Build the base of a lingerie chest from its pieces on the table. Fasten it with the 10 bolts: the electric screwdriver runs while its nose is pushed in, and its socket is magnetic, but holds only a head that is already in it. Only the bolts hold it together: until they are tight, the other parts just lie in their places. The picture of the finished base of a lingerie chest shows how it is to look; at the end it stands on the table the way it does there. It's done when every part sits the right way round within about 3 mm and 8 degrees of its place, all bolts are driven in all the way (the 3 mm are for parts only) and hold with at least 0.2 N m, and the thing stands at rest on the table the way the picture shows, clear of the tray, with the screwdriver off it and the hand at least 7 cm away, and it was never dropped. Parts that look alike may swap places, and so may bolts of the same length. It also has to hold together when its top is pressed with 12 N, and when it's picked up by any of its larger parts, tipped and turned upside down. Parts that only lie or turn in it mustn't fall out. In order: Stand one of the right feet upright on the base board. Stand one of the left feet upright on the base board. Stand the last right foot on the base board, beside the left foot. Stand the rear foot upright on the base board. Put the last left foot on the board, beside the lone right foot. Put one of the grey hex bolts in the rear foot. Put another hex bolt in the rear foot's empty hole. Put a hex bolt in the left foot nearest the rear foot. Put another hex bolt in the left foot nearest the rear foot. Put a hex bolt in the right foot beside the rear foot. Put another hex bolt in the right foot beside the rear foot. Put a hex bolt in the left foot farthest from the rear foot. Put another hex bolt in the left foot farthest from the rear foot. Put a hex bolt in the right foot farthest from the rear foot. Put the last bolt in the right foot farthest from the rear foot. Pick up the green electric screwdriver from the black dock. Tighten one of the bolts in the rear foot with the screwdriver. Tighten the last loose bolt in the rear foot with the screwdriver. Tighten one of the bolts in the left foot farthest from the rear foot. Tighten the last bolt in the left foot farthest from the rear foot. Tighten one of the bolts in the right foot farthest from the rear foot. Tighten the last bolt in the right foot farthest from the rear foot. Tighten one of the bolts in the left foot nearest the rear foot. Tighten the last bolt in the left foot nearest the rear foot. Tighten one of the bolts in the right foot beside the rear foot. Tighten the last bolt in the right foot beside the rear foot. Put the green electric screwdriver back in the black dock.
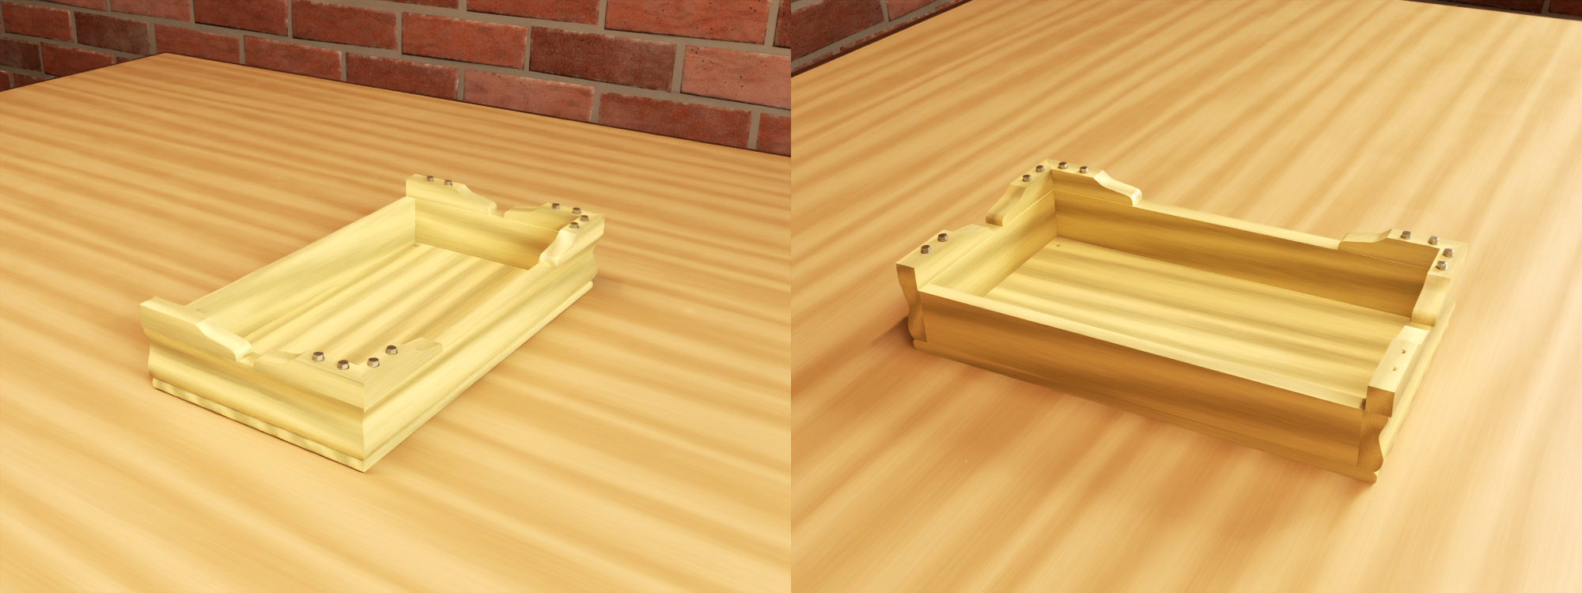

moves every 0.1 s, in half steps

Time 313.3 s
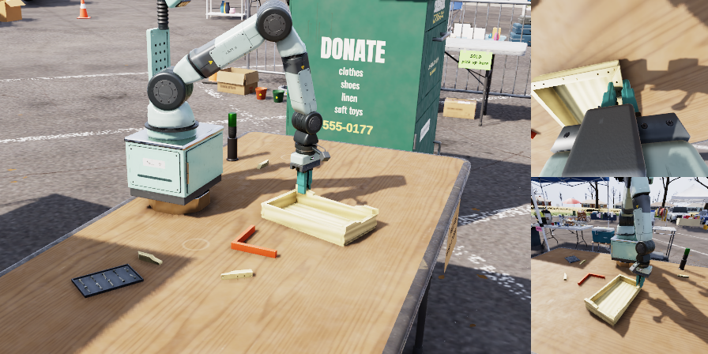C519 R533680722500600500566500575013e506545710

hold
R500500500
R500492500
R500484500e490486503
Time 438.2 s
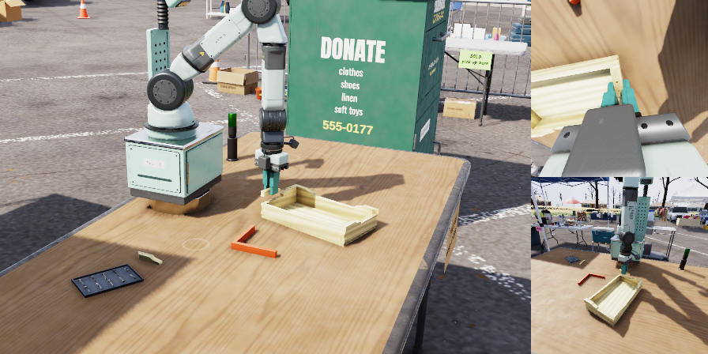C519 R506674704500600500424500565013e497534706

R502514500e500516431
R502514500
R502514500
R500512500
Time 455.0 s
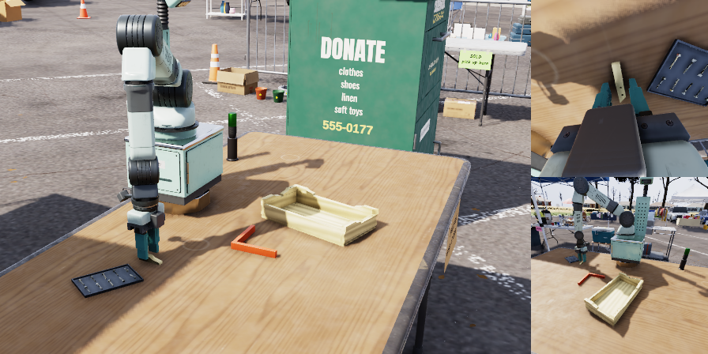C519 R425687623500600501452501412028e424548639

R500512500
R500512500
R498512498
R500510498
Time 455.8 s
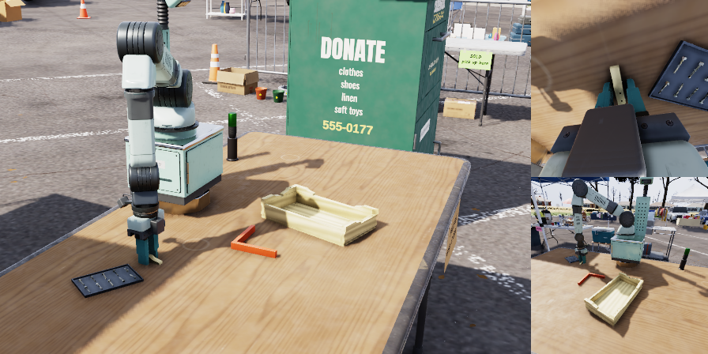C519 R425691623500600500452500412028e424552637

R500500500
hold
hold
hold
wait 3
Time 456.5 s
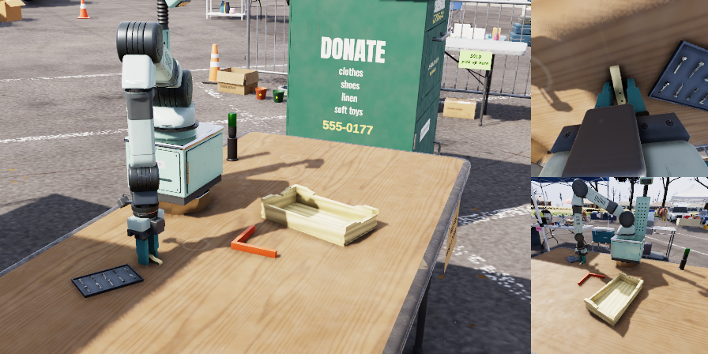C519 R425691623500600501452501412028e424552637

hold
hold
R500500502500500500472
hold
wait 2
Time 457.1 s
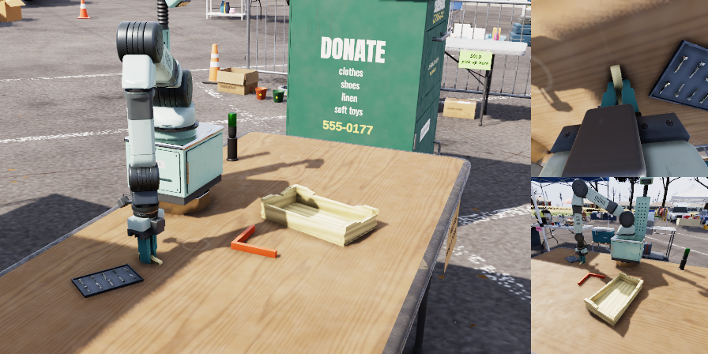C519 R425691623500600501452501412014e424552637

hold
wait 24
R510488500500504500500
R527468502500510500500
R549458505500518500500
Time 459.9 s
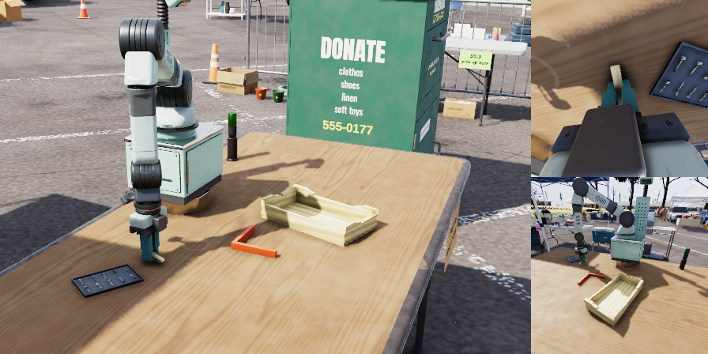C519 R427689623500600501450501413013e426549639

R572458507500526500500
R587464511500530500500
R593468516500532500500
R598474519500532500500
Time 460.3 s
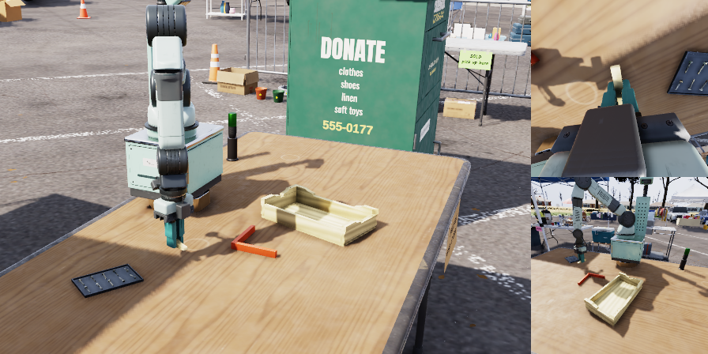C519 R445680626500600500432500427013e442542644

R598478519502532500500
R596484518502532500500
R598486519500534500500
R601488523500532500500
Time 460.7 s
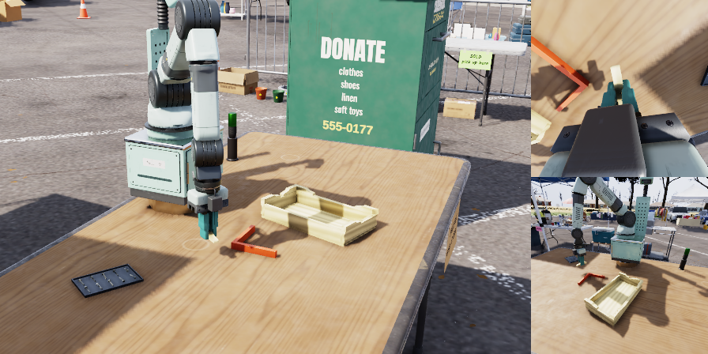C519 R467676630500600501416500446013e460539652

R599488523500532500500
R597486524500532498500
R595486524500532498500
R593488524500530500500
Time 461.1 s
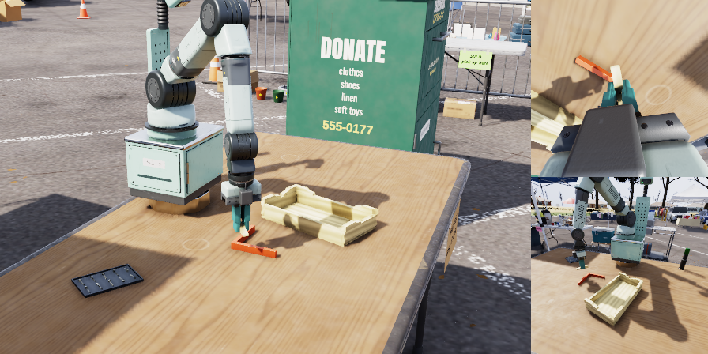C519 R485673634500600501406500465013e475538662

R598490530500532500500
R598492532500532500500
R596492530500530500500
R596492532500530500500
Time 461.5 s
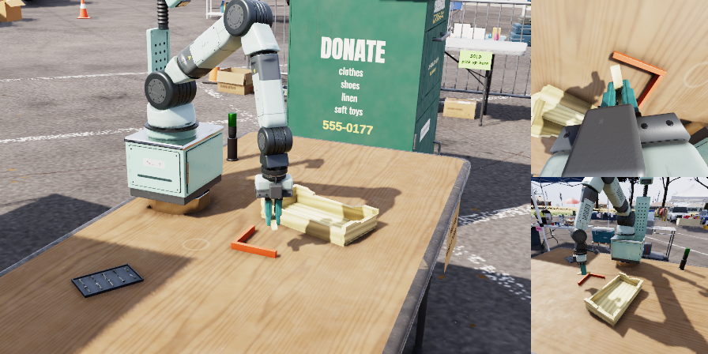C519 R509671641500600501400500491013e490541675

R597494536500532500500
R593496538500530500500
R593494540500530498500
R591496539500530498500
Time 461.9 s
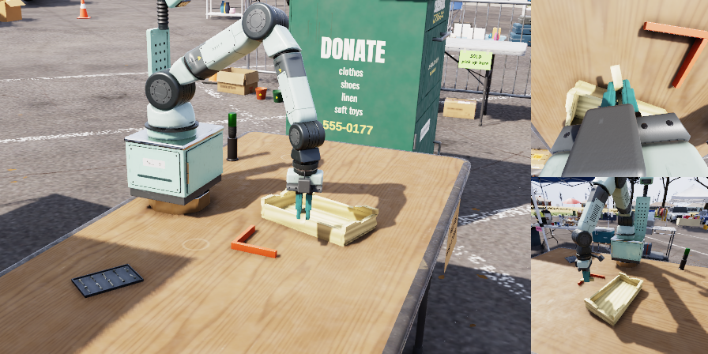C519 R530669649500600501401500515013e501545688

R593498536500530500500
R589500537500530500500
R586498544500530500500
R586500548500532498500
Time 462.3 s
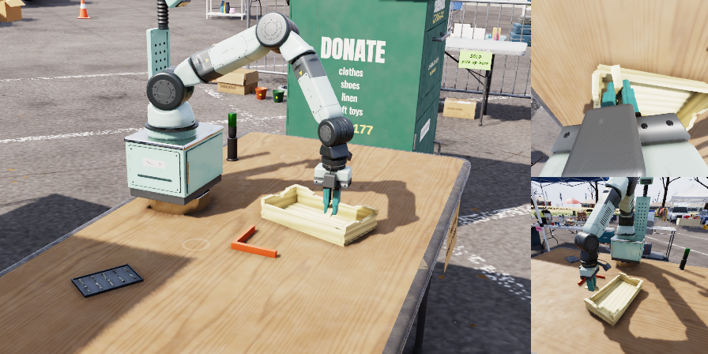C519 R547669656500600501406499534013e509553699

R590504549500532498500
R588506545500530500500
R586510548500530500500
R571516542500526498500
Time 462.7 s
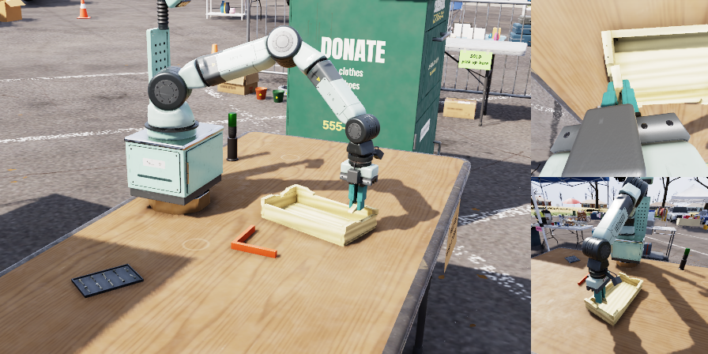C519 R569670667500600501418499558013e516564707

R556524536500520498500
R533520519500512500500
R514512510500506500500
R502502500
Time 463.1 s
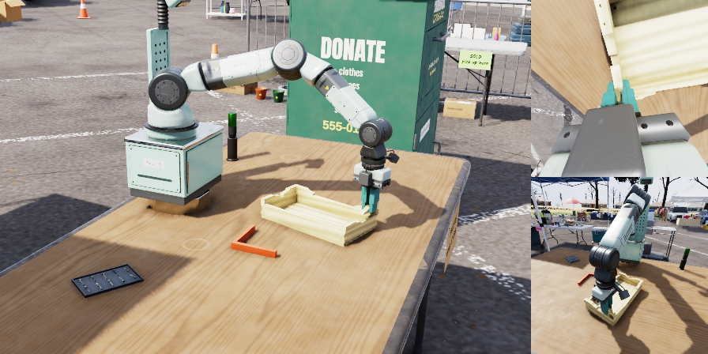C519 R577674673500600500425499566013e519572710

hold
hold
R500500500
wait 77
R502506498
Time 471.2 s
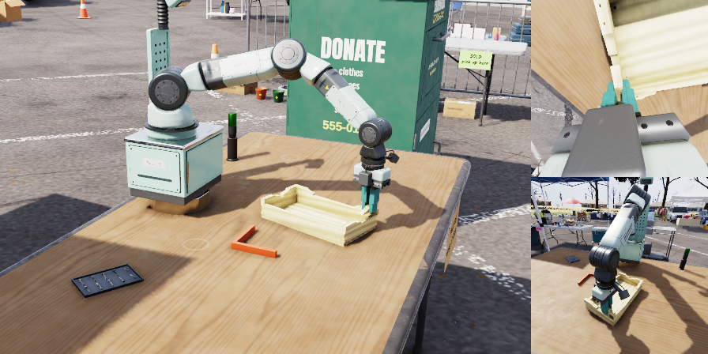C519 R577674672500600500425500566013e519572710

R506512497
R504514497
R502514500
R502514502
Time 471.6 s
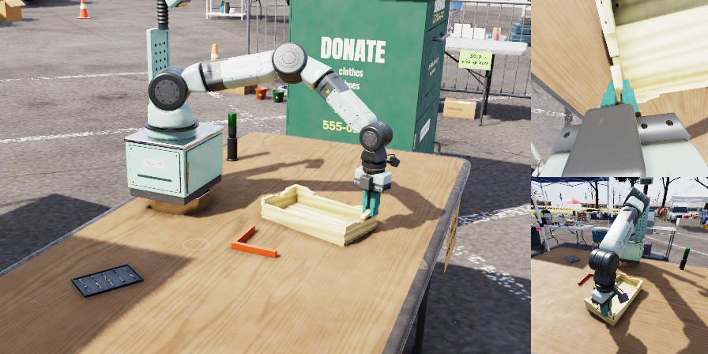C519 R578677672500600500425500566013e519575709

R503512504
R502508502
R502506502
hold
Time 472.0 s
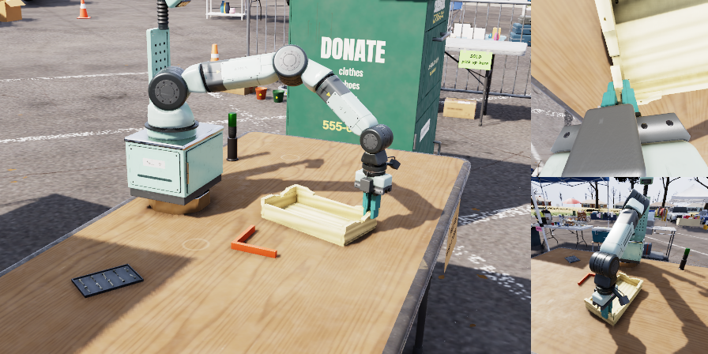C519 R578679672500600500425500566013e520576709

R500504502
hold
R500504500
R500506500
R500508500
hold
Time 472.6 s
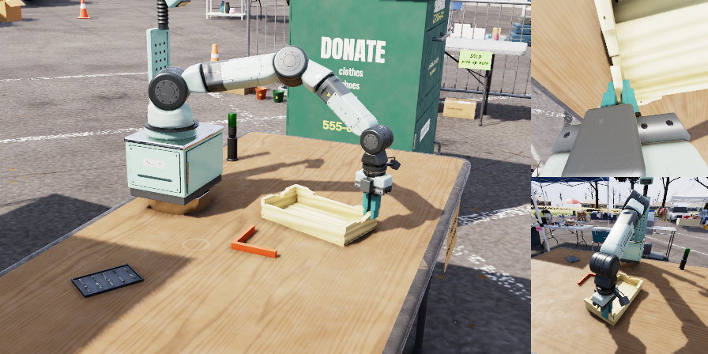C519 R579679672500600500425500566013e520577709

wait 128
R498502498
R498498498
R496496501
R496498503
